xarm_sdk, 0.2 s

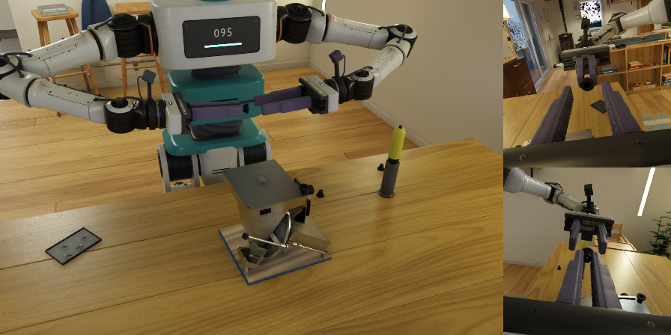R 350 -22 341, -1 100 -7, 100 1 0, 12. L 350 44 343, 1 -100 -7, -100 -1 -1, 44. Base. Camera 1229 -258 753, -81 25 -53, 30 96 0
right.set_servo_cartesian([350.3, -22.3, 341.0, -179.3, -85.9, 90.0])
right.set_gripper_position(80)
left.set_servo_cartesian([350.0, 44.0, 343.0, -175.2, -85.9, -94.2])
left.set_gripper_position(293)
base.move(0.0, 0.0, 0.0)

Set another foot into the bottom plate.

right.set_gripper_position(64)
left.set_servo_cartesian([350.3, 31.4, 342.0, -175.5, -85.9, -93.9])
base.move(-0.1, 0.0, 0.0)
